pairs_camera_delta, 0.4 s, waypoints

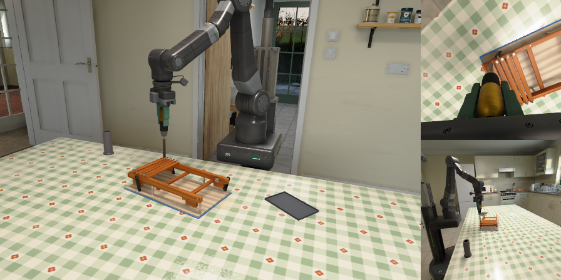R -176 -68 1124, -3 95 31, 60 27 -76, 29. Base. Camera 504, 3 -95 -31

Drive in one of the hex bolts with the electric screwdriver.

position x=+0 y=+2 z=+1 rotation rx=+0.1 ry=+0.1 rz=-0.1 grip=-10 | base forward=+0 left=+0 turn_left=+0.0
